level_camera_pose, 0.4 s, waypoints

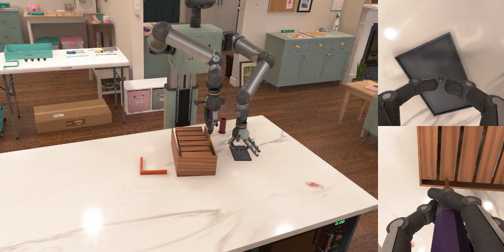R 148 715 1411, 2 100 -4, -27 5 96, 23, tips 0 -10 144, 23 -9 141, 0 31 146, -23 -9 141. L 330 940 1543, 6 100 -2, -92 6 39, 8, tips 0 14 128, 23 -102 129, 0 -12 130, -23 -102 129. Base. Camera 1729, 2 46 89, 100 -5 0
R537679603502600496473505596023t500500500i500500500m500500500r500500500 L582735636506600498408506539008t500500500i500500500m500500500r500500500 B500500500

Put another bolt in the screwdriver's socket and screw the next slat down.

R537680603502600496473505596008t500525485m500464486 Li500501500r500501501
